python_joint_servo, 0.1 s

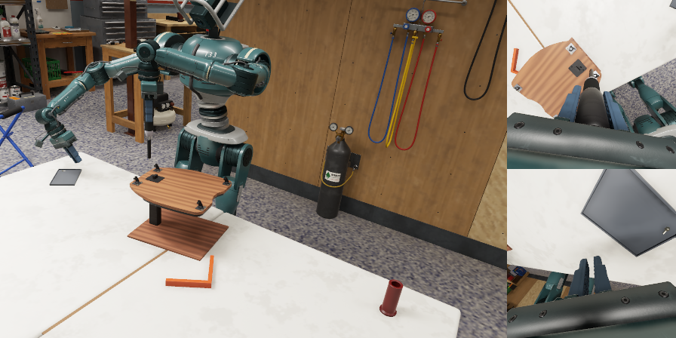R joints 59 51 -83 58 -71 81 0, 442 -356 89, -29 41 -87, -6 -91 -41, 10. L joints 96 26 -81 90 -85 101 22, 476 84 390, 0 0 -100, -70 -72 0, 35. Torso joints 492. Base. Camera 1405 1003 808, -80 -44 -41, -52 85 10
right.servo_j([1.024, 0.891, -1.453, 1.018, -1.239, 1.409, -0.007])
right.gripper.move(0.010)
left.servo_j([1.670, 0.446, -1.419, 1.578, -1.476, 1.757, 0.378])
left.gripper.move(0.035)
torso.move(0.492)
base.move(0.000, 0.000, 0.000)

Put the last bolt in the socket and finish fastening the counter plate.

right.servo_j([1.041, 0.874, -1.519, 0.916, -1.333, 1.406, 0.233])
left.servo_j([1.655, 0.485, -1.425, 1.592, -1.484, 1.754, 0.351])
left.gripper.move(0.020)
